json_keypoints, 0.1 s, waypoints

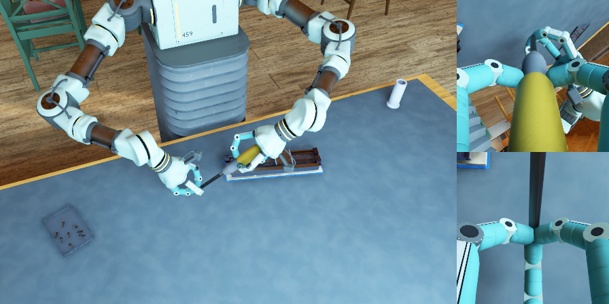R 521 -158 55, 15 55 -82, 76 -59 -26, 0, tips 0 -7 133, 7 5 133, -7 4 132. L 548 -44 159, -17 -74 -65, 89 -40 21, 24, tips 0 23 132, 17 -9 132, -16 -9 132. Base. Camera 1218 -331 986, -63 24 -73, 36 93 0
{"right": {"points": [503.0, -224.5, 153.8, 513.5, -152.4, 58.0, 528.8, -164.2, 52.8], "thumb": [0.0, -6.8, 133.2], "index": [6.9, 4.5, 133.3], "middle": [-6.5, 4.2, 131.9]}, "left": {"points": [568.8, 44.4, 237.6, 567.6, -52.6, 163.6, 528.3, -35.2, 154.5], "thumb": [0.0, 22.6, 132.0], "index": [16.7, -9.0, 132.4], "middle": [-16.2, -8.6, 132.1]}, "base": [0.0, 0.0, 0.000]}

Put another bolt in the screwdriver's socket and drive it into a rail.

{"right": {"points": [503.2, -224.5, 153.8, 513.7, -151.4, 58.6, 529.3, -163.5, 53.3], "thumb": [0.0, -2.2, 129.9], "index": [0.0, 0.0, 128.5], "middle": [-2.3, 1.5, 128.4]}, "left": {"points": [568.4, 42.8, 239.9, 562.6, -46.9, 159.0, 533.0, -42.3, 161.7], "thumb": [1.0, 6.8, 121.0], "index": [-4.0, 5.2, 112.4], "middle": [-1.6, -1.2, 121.1]}, "base": [0.0, -0.2, 0.000]}
